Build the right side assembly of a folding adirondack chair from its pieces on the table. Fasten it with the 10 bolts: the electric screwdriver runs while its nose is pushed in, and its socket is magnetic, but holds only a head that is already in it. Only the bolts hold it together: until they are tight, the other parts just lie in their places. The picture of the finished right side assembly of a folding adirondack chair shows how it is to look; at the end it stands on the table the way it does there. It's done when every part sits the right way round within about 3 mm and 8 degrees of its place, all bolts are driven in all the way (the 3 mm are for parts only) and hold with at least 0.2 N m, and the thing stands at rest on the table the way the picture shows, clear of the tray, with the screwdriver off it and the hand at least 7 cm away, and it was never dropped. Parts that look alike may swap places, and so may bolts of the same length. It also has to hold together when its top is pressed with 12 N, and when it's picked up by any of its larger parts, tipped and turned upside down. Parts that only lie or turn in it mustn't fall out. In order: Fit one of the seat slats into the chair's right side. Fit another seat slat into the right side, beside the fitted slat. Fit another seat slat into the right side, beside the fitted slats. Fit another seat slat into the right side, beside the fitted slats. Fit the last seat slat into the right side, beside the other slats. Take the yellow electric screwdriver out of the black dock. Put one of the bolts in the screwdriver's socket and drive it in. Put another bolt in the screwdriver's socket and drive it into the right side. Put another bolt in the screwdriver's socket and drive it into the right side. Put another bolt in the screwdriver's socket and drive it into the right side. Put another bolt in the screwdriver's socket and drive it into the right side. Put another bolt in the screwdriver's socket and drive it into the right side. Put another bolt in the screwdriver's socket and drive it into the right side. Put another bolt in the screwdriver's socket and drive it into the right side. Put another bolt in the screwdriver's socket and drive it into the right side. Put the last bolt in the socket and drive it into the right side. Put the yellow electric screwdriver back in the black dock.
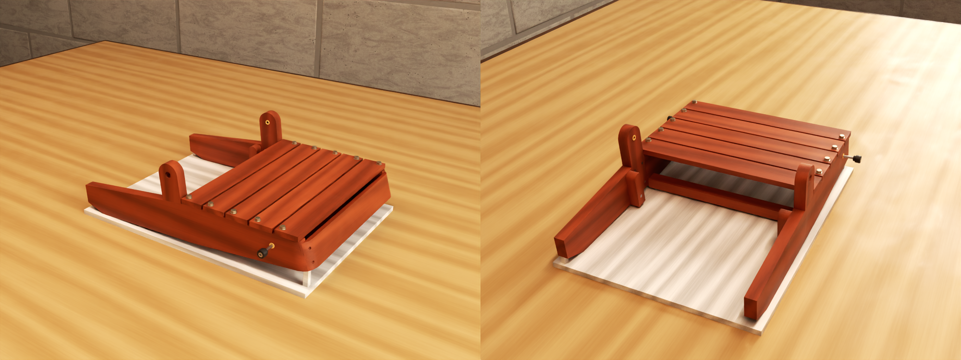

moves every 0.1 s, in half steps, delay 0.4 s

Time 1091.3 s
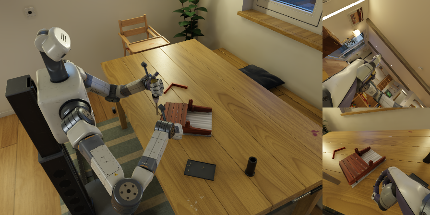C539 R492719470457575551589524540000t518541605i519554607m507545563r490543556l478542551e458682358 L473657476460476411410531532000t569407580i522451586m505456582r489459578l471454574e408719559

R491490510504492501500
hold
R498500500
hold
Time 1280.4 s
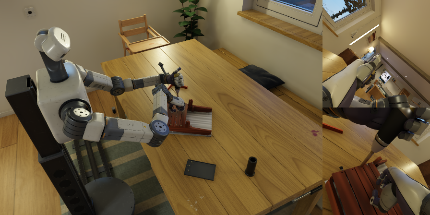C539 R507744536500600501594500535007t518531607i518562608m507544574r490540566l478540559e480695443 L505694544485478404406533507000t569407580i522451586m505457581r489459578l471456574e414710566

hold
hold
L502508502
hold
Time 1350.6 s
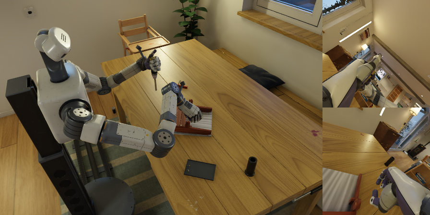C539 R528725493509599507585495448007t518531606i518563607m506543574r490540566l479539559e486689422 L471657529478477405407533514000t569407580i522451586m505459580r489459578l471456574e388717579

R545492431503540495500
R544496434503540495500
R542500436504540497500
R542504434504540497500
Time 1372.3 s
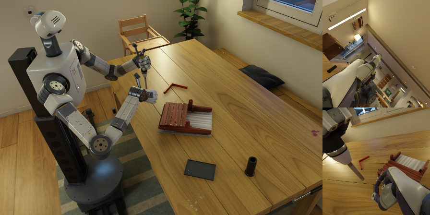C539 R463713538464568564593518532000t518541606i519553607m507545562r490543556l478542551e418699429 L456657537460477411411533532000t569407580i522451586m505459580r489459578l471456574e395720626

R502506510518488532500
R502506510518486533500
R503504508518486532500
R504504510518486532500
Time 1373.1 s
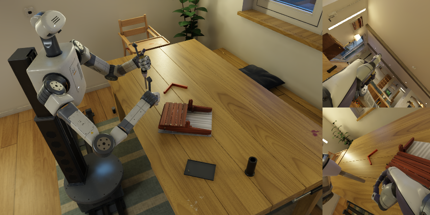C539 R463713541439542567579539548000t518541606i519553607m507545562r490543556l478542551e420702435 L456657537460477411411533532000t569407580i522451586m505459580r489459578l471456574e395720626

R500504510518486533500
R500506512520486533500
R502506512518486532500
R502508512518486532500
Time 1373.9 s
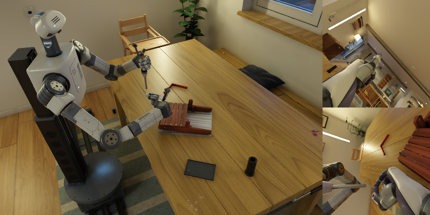C539 R463714545419492558545553572000t518541606i519553607m507545562r490543556l478542551e423710452 L456657537460477411411533532000t569407580i522451586m505459580r489459578l471456574e395720626

R486488513506496511500
R489490508
hold
hold
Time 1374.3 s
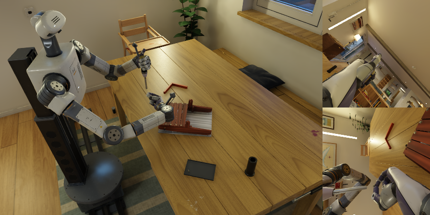C539 R462713547418470549528552580000t518541606i519553607m507545562r490543556l478542551e424712460 L456657537460477411411533532000t569407580i522451586m505459580r489459578l471456574e395720626

R500500500
hold
hold
hold
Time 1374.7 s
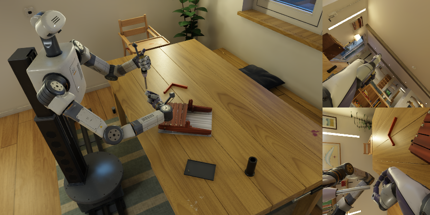C539 R460711549419464546524551582000t518541606i519553607m507545562r490543556l478542551e423713461 L456657537460477411411533532000t569407580i522451586m505459580r489459578l471456574e395720626

hold
hold
Ri502489493
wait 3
Ri501489492
hold
hold
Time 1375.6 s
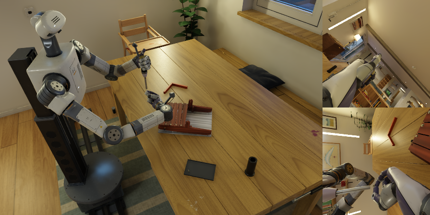C539 R460711549419464546525551582000t519541606i520553608m507545562r490543556l478542551e423713461 L456657537460477411411533532000t569407580i522451586m505459580r489459578l471456574e395720626

hold
hold
hold
hold
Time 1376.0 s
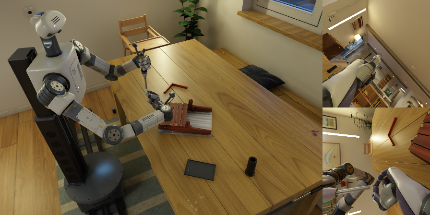C539 R460711549419464547525551582000t519541606i520553607m507545562r490543556l478542551e423713461 L456657537460477411411533532000t569407580i522451586m505459580r489459578l471456574e395720626

hold
R500496498502500500500
R499490496
R500488498i502489493
R500490498
R500494500
R500494500
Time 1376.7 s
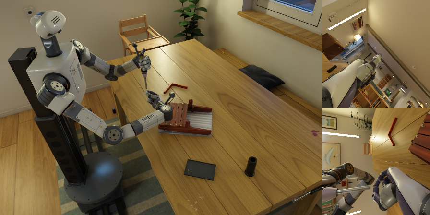C539 R460711548419464546525551583000t519541606i520553607m507545562r490543556l478542551e423713461 L456657537460477411411533532000t569407580i522451586m505459580r489459578l471456574e395720626

R500494500e505496495
R498494500
hold
R500498500
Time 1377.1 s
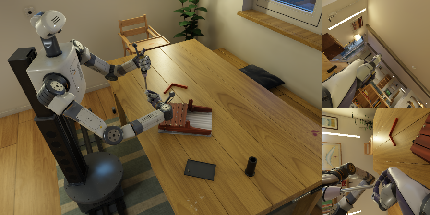C539 R460709548419464546525551583000t519541606i519553607m507545562r490543556l478542551e423713461 L456657537460477411411533532000t569407580i522451586m505459580r489459578l471456574e395720626

hold
hold
hold
hold
R500500500504500497500
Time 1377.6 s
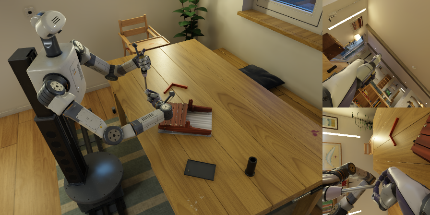C539 R460708548419464546525551583000t519541606i519553607m507545562r490543556l478542551e424713460 L455657537460477411411533532000t569407580i522451586m505459580r489459578l471456574e396721626

R500500500513500492500
R500500500520500484500
R498500500525500480500
R498502502527500479500
R498500502527500479500
R500500502525500480500
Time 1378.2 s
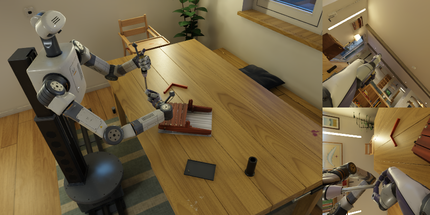C539 R460708548418464545526547584000t519541606i519553607m507545562r490543556l478542551e423713461 L456657537460477411411533532000t569407580i522451586m505459580r489459578l471456574e396721626

R500498500525500480500
R500498500523500482500
R498498500516500487500
hold
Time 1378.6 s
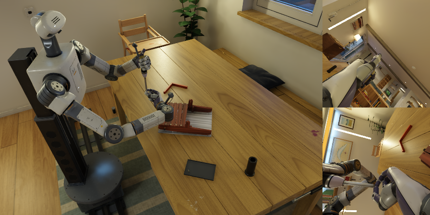C539 R460709548413469539531528591000t519541606i519553607m507545562r490543556l478542551e423714466 L455657537460477411411533532000t569407580i522451586m505459580r489459578l471456574e395721626

hold
hold
R500500500
hold
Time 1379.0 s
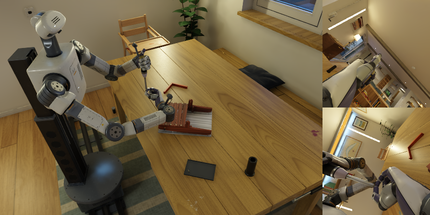C539 R460709548410474535533510594000t519541606i519553607m507545562r490543556l478542551e423715470 L455657537460477411411533532000t569407580i522451586m505459580r489459578l471456574e396721625

R500500500500506500500
R498498498500518500500
R496498499500532500500
R495498497500540500500t501513491e446538442
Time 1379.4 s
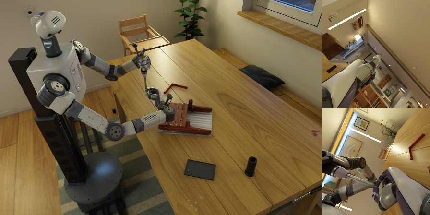C539 R460709548410474535533510594000t519541606i519553607m507545562r490543556l478542551e423715470 L455657537460477411411533532000t569407580i522451586m505459580r489459578l471456574e396721626

R497498496500538500500
hold
R500498500500510502500
Li500502497
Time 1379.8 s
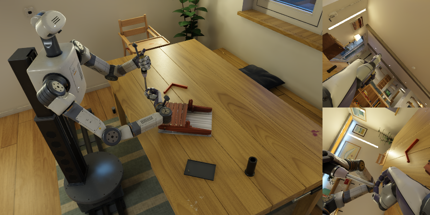C539 R460709549416474547546510588000t519541606i519553607m507545562r490543556l478542551e419718466 L456657537460477411411533532000t569407580i522451586m505459580r489459578l471456574e395721626

hold
hold
hold
R498498500500506498500
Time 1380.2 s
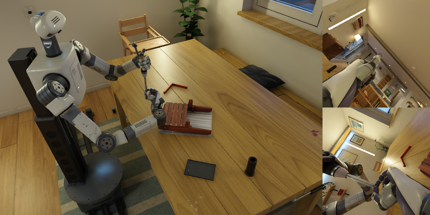C539 R460709549423474558558510581000t519541606i519553607m507545562r490543556l478542551e412722460 L455657537460477411411533532000t569407580i522451586m505459580r489459578l471456574e395721626

R498498500500520500500
R496498499500532500500
R494498499500540500500
R494498499500536500500
hold
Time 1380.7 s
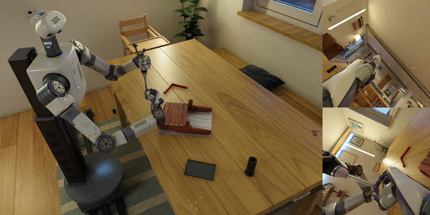C539 R460709549425474561560510579000t519541606i519553607m507545562r490543556l478542551e412723459 L456657537460477411411533532000t569407580i522451586m505459580r489459578l471456574e395721626

hold
R500500500500502500500
hold
hold
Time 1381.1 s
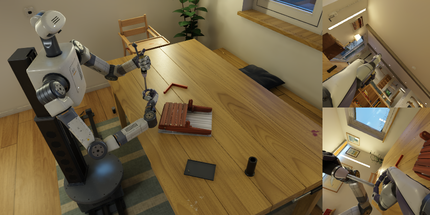C539 R460709549441474576577510563000t519541606i519553607m507545562r490543556l478542551e401728454 L455657537460477411411533532000t569407580i522451586m505459580r489459578l471456574e395721626

hold
hold
R500500500500506500500
R498500500500522500500
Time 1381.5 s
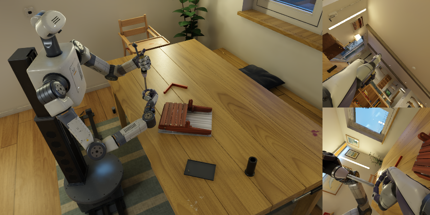C539 R460709550442474577578510562000t519541606i519553607m507545562r490543556l478542551e400729453 L455657537460477411411532532000t569407580i522451586m505459580r489459578l471456574e395721626

R496498501498534500500
R494498501498540500500
R496498501500534500500
hold
hold
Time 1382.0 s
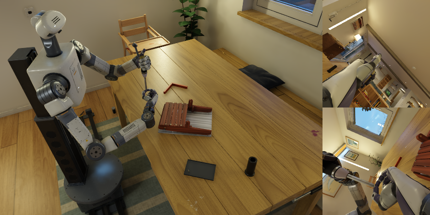C539 R461709550447474581582510557000t519541606i519553607m507545562r490543556l478542551e397729452 L456657537460477411411532532000t569407580i522451586m505459580r489459578l471456574e395721626

R500500500500502500500
hold
hold
hold
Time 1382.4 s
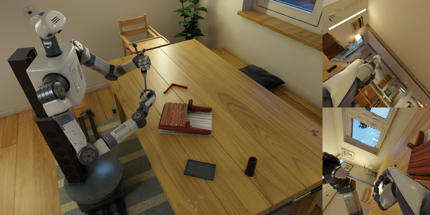C539 R461709550465474590592510539000t519541606i519553607m507545562r490543556l478542551e389732450 L455657537460477411411532532000t569407580i522451586m505459580r489459578l471456574e395720626

hold
R500498500501500494500
R504496499501500482500
R506496501502500475500
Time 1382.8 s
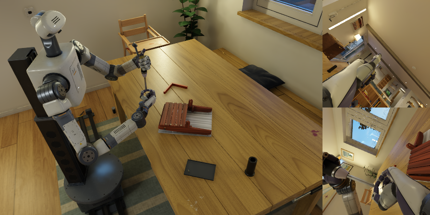C539 R461709550466474590592510538000t519541606i519553607m507545562r490543556l478542551e389732450 L455657537460477411411532532000t569407580i522451586m505459580r489459578l471456574e395720626

R506496501502500477500
R504498501501500484500 L500500500500500498500
hold
hold
R498500500
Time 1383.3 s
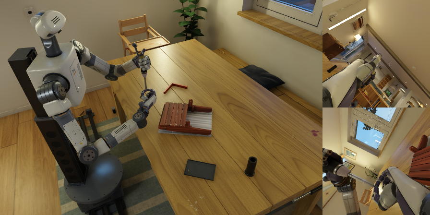C539 R461709550463477590593501538000t518541606i519553607m507545562r490543556l478542551e389733453 L455657537460477411411533532000t569407580i522451586m505459580r489459578l471456574e395720626

R498502500
hold
hold
hold
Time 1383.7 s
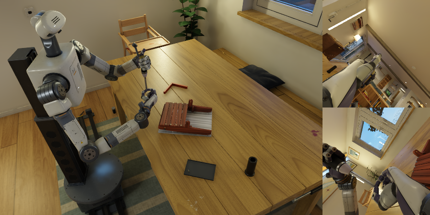C539 R462709550462479590592494538000t518541606i519553607m507545562r490543556l478542551e389734455 L456657537460477411411533532000t569407580i522451586m505459580r489459578l471456574e395721625

hold
hold
hold
hold
hold
hold
hold
Lr500500496
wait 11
Rt501513490
hold
hold
R500502500t501510493i502492495
Rt500504498i500497499
Rt500499500i500501500
Rt500496500i498503500
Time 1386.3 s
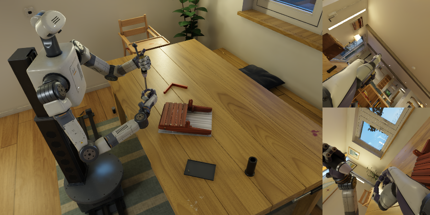C539 R462709550462479590592494538000t518541606i519553607m507545562r490543556l478542551e389734455 L456657537460477411411533532000t569407580i522451586m505459580r489459578l471456574e395721625

Rt500494500i499506500
Rt499491500i498509500m500499505r500498504l501498503
Ri499506500m500499506r500499503l500499503
Rm499501507r500498507l501498506
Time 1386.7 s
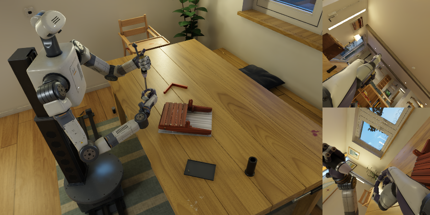C539 R462709550462479590592494538000t518541606i519553608m507545562r490543556l478542551e389734456 L456657537460477411411533532000t569407580i522451586m505459580r489459578l471456574e395721625

Rt500499501m499500506r500500504l500499504
Rm500500505r500500504
R500500498m500500502r500500502l500500502
R501502496m500500502r500500502
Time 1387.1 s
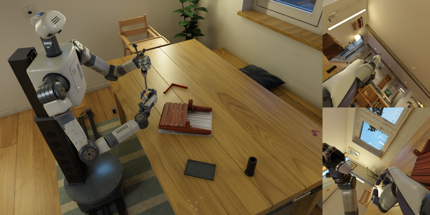C539 R462709550462479590592494538005t518533606i518562607m507544566r490542558l478541553e389734456 L456657537460477411411533532000t569407580i522451586m505459580r489459578l471456574e395721625

R505504491l501500502
R507506483r500500502e502496488
R510510476m500500501r500499501
R513514471496500499500r500499501
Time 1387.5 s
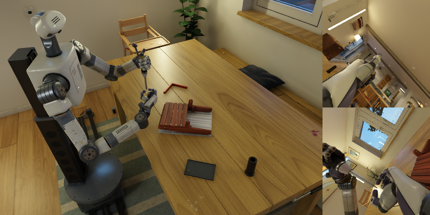C539 R462709550462479590592494538007t518531607i518562607m506544572r490541563l478540557e389734456 L456657537460477411411533532000t569407580i522451586m505459580r489459578l471456574e395721625

R515514471489500496500 L500500500
R520514476481500493500 L507504503
R522516484474500490500 L515512508
R523516490469500487500 L531524513502502500500
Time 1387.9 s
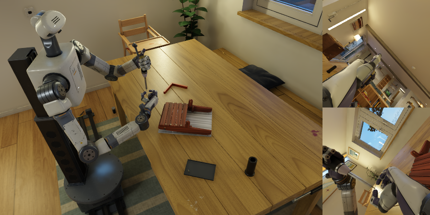C539 R463710547462479590592494538006t518531607i518562607m506544574r490541565l479540559e389733454 L456657537460477411411533532000t569407580i522451586m505459580r489459578l471456574e395721625

R521514492465502486500 L546536521502504500500
R521514494463502484500 L563550526500506498500
R519516495463500484500 L574558530500506498500e526498471
R520516497461500484500 L582564531500506500500
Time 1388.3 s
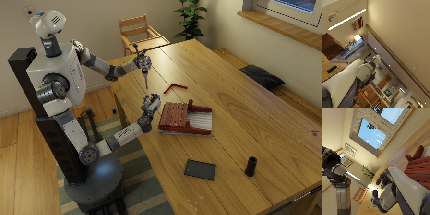C539 R467714543461491592592495539006t518531607i518562607m506543574r490540566l479540559e393730449 L457658537460477411411533532000t569407580i522451586m505459580r489459578l471456574e395721625

R520514499461500484500 L582560531502506500500
R520514499461500484500 L571558526502506498500
R520516499463500484500 L556554521502504498500
R520514499463502484500 L541550515500504500500
